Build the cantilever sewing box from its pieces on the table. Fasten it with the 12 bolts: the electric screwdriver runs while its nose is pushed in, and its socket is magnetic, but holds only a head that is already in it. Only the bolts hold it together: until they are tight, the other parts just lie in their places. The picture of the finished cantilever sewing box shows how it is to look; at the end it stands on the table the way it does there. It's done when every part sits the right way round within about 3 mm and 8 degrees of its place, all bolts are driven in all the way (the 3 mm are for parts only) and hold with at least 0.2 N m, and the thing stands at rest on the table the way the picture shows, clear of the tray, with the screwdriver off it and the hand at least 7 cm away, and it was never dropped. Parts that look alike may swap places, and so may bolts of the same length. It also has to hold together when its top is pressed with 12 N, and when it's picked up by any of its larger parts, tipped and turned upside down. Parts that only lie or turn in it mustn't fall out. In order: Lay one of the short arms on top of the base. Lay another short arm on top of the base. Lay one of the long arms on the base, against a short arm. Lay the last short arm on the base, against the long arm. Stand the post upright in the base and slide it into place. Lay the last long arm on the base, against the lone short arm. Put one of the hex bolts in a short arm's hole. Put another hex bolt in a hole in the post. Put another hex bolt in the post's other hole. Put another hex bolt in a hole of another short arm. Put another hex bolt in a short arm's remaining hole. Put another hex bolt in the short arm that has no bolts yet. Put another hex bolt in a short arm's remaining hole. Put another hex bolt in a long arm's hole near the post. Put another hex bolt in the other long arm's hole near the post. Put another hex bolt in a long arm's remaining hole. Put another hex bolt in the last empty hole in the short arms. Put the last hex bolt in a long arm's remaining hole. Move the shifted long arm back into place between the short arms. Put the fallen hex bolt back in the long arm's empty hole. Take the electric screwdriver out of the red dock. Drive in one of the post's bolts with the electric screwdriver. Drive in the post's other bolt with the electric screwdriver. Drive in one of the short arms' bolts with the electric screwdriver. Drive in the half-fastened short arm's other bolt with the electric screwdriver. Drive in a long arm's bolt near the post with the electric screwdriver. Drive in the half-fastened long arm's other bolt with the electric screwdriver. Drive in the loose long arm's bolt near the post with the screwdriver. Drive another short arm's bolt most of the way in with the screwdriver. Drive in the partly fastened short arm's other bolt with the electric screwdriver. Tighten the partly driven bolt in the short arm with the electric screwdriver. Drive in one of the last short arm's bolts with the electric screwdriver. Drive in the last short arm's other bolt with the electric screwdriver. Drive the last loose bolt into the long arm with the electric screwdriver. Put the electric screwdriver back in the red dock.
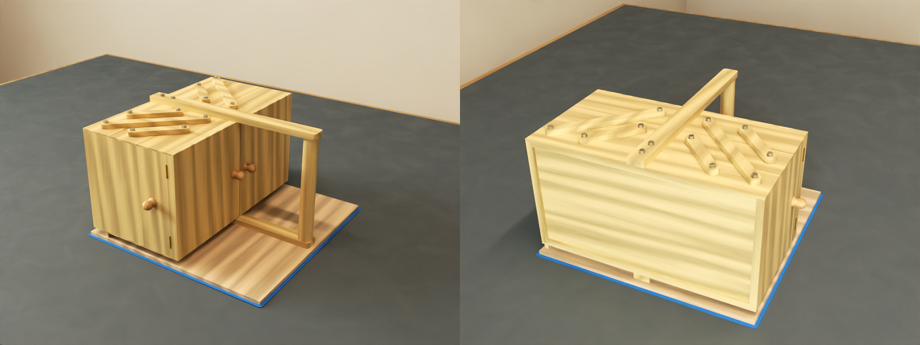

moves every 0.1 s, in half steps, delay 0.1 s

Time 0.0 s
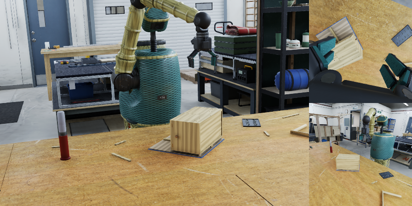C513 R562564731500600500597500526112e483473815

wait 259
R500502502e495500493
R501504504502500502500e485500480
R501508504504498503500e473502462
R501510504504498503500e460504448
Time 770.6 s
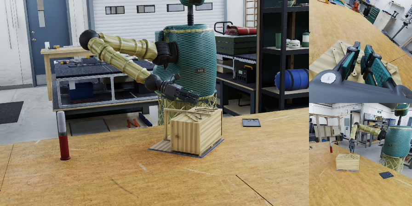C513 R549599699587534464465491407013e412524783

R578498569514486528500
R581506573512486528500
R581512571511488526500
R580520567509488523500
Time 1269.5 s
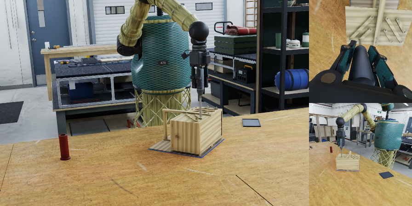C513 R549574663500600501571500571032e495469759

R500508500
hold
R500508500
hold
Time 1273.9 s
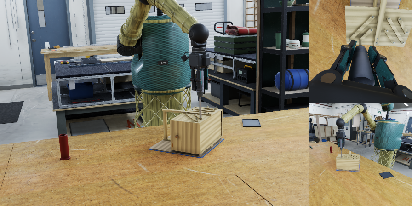C513 R549577663500600500571500571032e496469758

Re516502504
hold
hold
hold
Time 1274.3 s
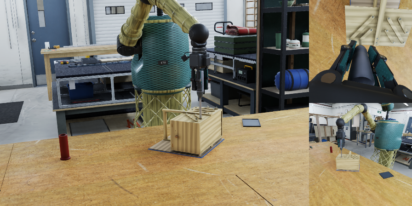C513 R549577663500600500571500571032e497469759

hold
hold
hold
hold
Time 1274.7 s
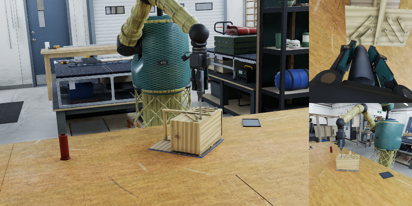C513 R549577663500600500571500571032e497469759

hold
hold
hold
hold
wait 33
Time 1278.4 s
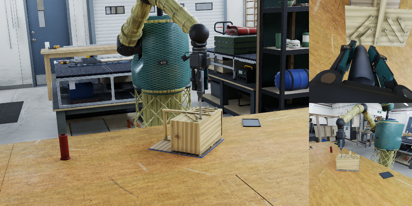C513 R549577663500600500571500571032e498469759

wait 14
R500508500
R500506500
R500500500e487502494
R500492502e481498493
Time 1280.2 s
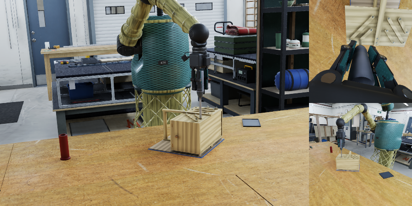C513 R549577663500600500571500571032e497469759

R497486506
R489482519e481478508
R483478534
R473484551
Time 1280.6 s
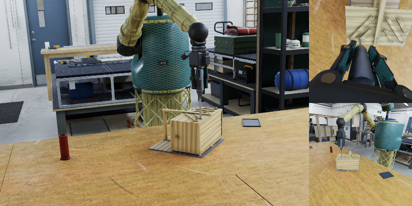C513 R549575664500600499571500571032e493467760

R466496556
R462500560
R464500558
R474498543
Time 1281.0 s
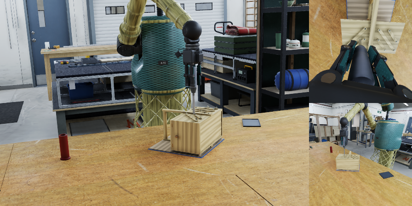C513 R542574675500600500571500571032e489457766

R486498526
R494500511
hold
hold
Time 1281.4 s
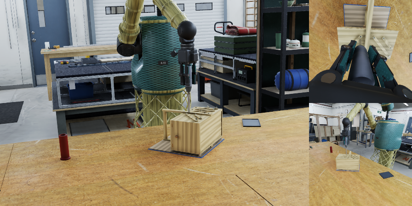C513 R538574682500600500571500571032e486452770

hold
hold
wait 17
R500498502
R495496505
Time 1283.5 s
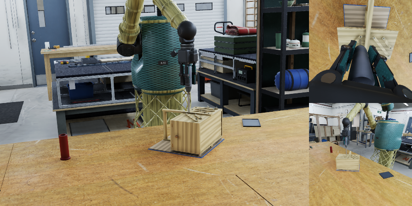C513 R538574682500600500571500571032e486452770

R489496509
R485494510
R487496510
R491498507
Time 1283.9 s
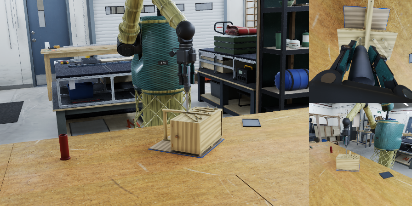C513 R536573683500600500571500571032e485450771

hold
hold
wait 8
R500500500
hold
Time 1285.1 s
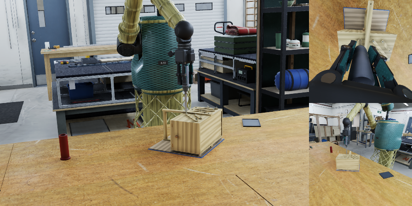C513 R535573684500600500571500571032e484450771

R500502502
hold
hold
hold
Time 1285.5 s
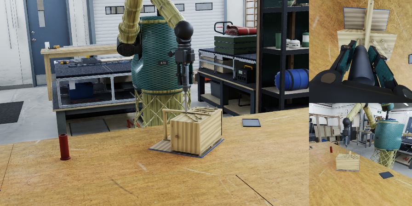C513 R535574684500600500571500571032e484450771

R502500500
hold
hold
hold
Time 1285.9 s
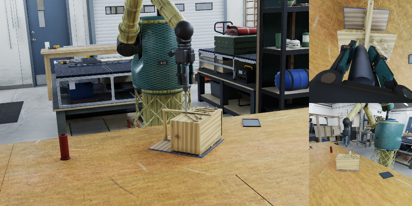C513 R535574684500600500571500571032e484450771

R502500500
hold
hold
R502500502
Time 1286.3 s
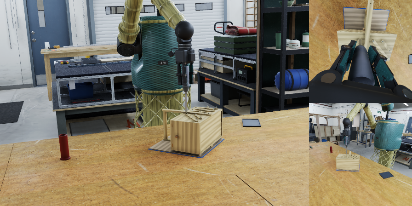C513 R535574684500600500571500571032e484450771

R502500500
hold
hold
hold
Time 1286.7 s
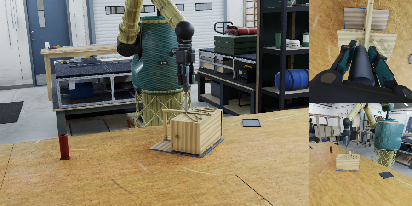C513 R535574684499600500571500571032e485450771

R500500500
hold
R502500498
hold
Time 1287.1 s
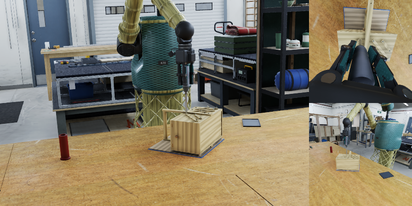C513 R535574684499600500571500571032e485450771

R504500503
hold
R501500504
hold
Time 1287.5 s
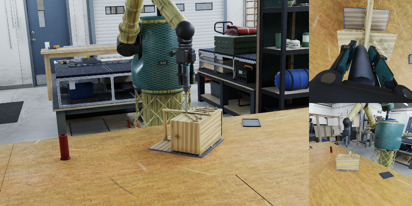C513 R536574684499600500571501571032e485450771

R498500502
hold
R498502500
R498500498
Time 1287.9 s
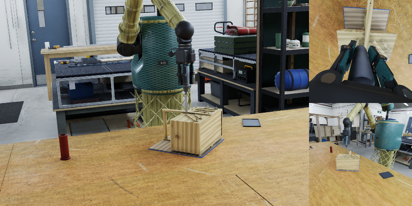C513 R535574684500600500571500571032e484450771

R500500498
hold
R502500500
hold
